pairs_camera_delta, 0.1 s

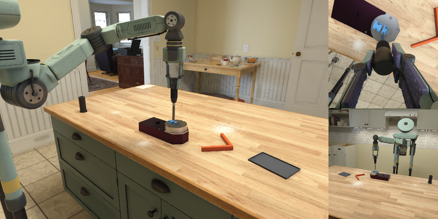R 42 -108 943, 1 95 32, 96 8 -27, 29. Base. Camera 1222, -1 -95 -32

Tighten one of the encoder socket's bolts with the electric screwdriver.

position x=+3 y=+6 z=+7 rotation rx=-0.1 ry=+0.0 rz=+0.1 grip=-29 | base forward=+0 left=+0 turn_left=+0.0
